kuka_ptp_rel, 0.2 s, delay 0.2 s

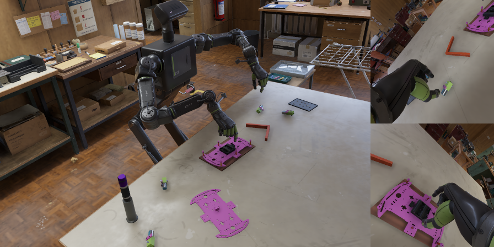R joints 53 42 -60 109 33 -84 60, 518 -178 856, -1 -2 -100, 100 -6 -1, 49, tips 15 3 124, 15 90 125, 6 43 74, -10 40 66, -21 39 60. L joints 68 75 -73 123 64 -57 33, 444 269 912, 0 0 -100, -94 35 0, 22, tips 15 -21 125, 15 -72 126, 6 -43 74, -10 -40 66, -21 -39 59. Torso joints 389. Base. Camera 1261 -1292 1759, -58 63 -52, 77 63 -9

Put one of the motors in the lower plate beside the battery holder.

R: PTP_REL {A1 -1.75, A2 7.82, A3 1.61, A4 0.30, A5 7.56, A6 6.95, A7 -10.06}
R: GRIP(14.9)
R: SET_thumb({thumb_x 1.5, thumb_y 20.2, thumb_z -2.5})
R: SET_index({index_x 2.4, index_y -19.5, index_z -2.5})
R: SET_middle({middle_x 0.0, middle_y 0.0, middle_z -3.1})
R: SET_ring({ring_x 0.0, ring_y 0.0, ring_z -3.1})
R: SET_little({little_x 1.0, little_y -0.2, little_z -3.2})
L: PTP_REL {A1 -0.01, A2 -0.02, A3 -0.01, A4 -0.13, A5 0.07, A6 0.06, A7 -0.11}
L: GRIP(21.6)
